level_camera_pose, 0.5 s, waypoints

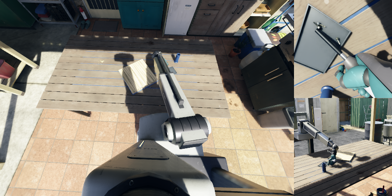R 232 850 739, 90 28 33, -32 94 9, 0, tips 35 65 102, 18 32 74, 5 29 74, -8 26 68, -19 27 68. Base. Camera 884, 0 93 36, 100 0 0
R558713435590528533468594509000t500500500i500500500m500500500r500500500l500500500 B500500500

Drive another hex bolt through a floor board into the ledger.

R557712435590528533467594509000t499502500i501500500r499502488l502501480
